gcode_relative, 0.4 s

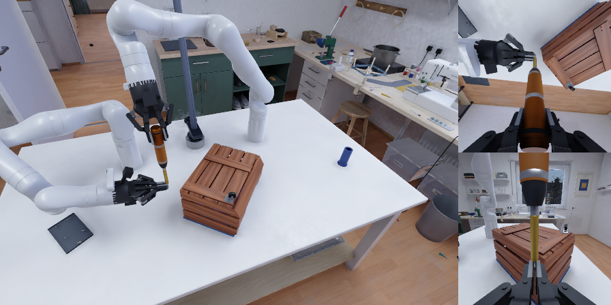R 419 -223 182, 1 99 -15, 100 -1 0, 3. L 419 -199 396, 48 6 -88, -14 99 -1, 31. Camera 1016 -216 807, -71 29 -64, 36 93 3

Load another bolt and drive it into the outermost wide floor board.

T1 G91 G1 X0.0 Y0.0 Z0.0 A0.0 B0.0 C0.0 S2.2
T2 G91 G1 X0.6 Y-0.2 Z4.9 A0.0 B0.0 C0.0 S1.1
